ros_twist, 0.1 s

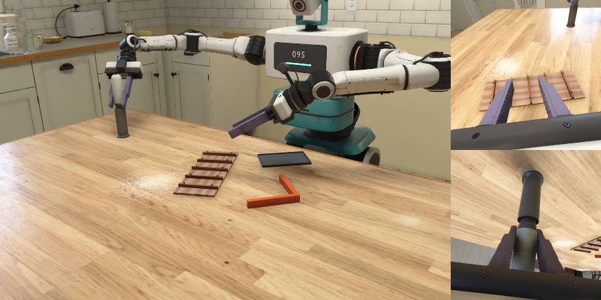R 546 -491 887, 61 38 -70, -53 85 0, 35. L 556 57 895, 40 -77 -50, -89 -46 0, 48. Base. Camera 1455 799 1275, -71 -62 -35, -65 76 -3

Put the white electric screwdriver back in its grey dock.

right_twist: {linear: {x: 0.000, y: 0.000, z: 0.000}, angular: {x: 0.00, y: 0.00, z: 0.00}}
right_gripper: {position: 0.062}
left_twist: {linear: {x: 0.000, y: 0.000, z: 0.000}, angular: {x: 0.00, y: 0.00, z: 0.00}}
left_gripper: {position: 0.048}
cmd_vel: {linear: {x: 0.000, y: 0.000}, angular: {z: 0.00}}
